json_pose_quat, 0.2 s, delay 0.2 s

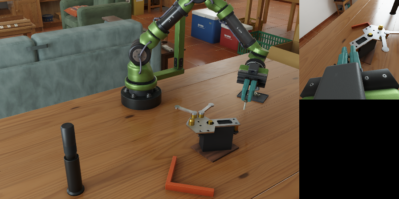R 421 147 158, 51 -78 -36, -83 -56 4, 9. Camera 1062 -653 647, -74 49 -46, 55 84 0
{"arm": {"position": [0.421, 0.147, 0.158], "rotation": [0.278, 0.734, -0.375, 0.493], "gripper": 0.009}}

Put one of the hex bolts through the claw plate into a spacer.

{"arm": {"position": [0.452, 0.082, 0.171], "rotation": [0.325, 0.654, -0.376, 0.570], "gripper": 0.000}}
